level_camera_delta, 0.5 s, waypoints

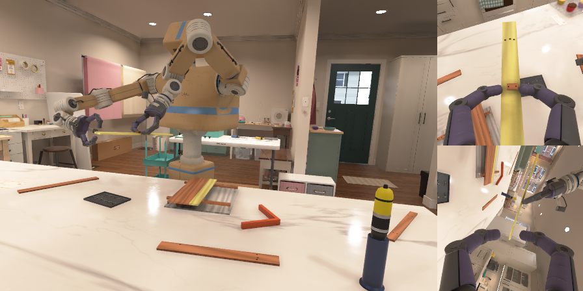R -454 126 1001, 85 13 -51, 28 -94 21, 30, tips 0 -24 130, 0 23 131. L -286 118 946, -41 72 -56, -81 0 59, 25, tips 0 22 130, 0 -20 131. Base. Camera 378, 1 16 99, 100 -4 0

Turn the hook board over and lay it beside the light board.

R602491397523511466501t500500500i500500500 L501500499500500500485t500486491i500520489 B500500500
